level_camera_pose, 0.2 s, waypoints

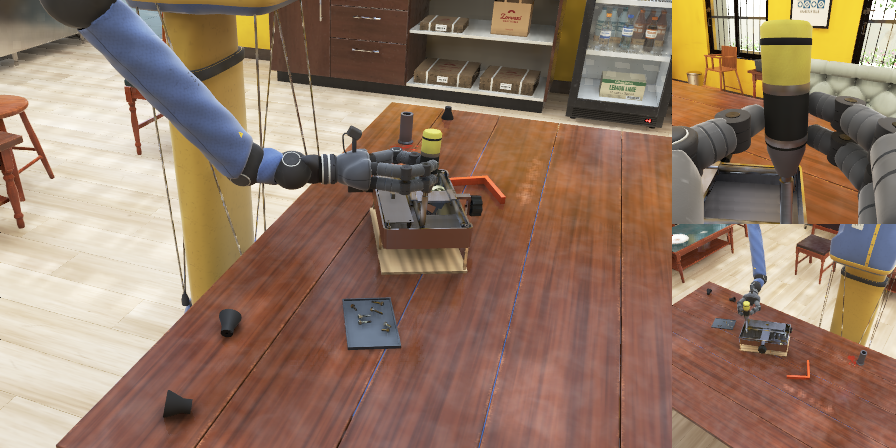R 179 525 1185, 100 -1 6, 6 0 -100, 31, tips 0 -25 176, 15 27 178, -15 29 178. Base. Camera 757, 0 48 87, 100 -1 0
R545631546600499506506500400031t500500500i500500500m500500500 B500500500

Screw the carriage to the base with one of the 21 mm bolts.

R544630544600500506506500400016t500519492i500483494m500483495
